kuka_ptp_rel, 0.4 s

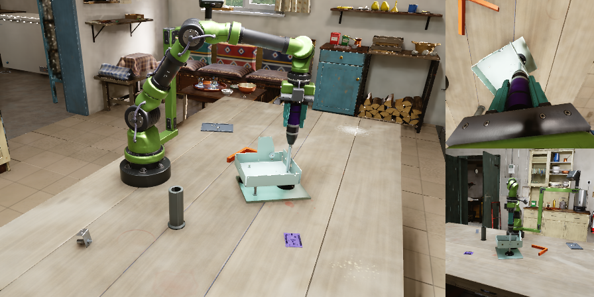R joints -4 28 21 74 -39 96 70, 453 144 991, 0 -1 -100, 96 28 0, 37. Camera 668 -895 1361, -36 84 -41, 91 41 4

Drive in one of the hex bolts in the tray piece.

PTP_REL {A1 -0.08, A2 0.33, A3 -0.06, A4 -0.12, A5 0.02, A6 -0.25, A7 0.13}
GRIP(0.0)
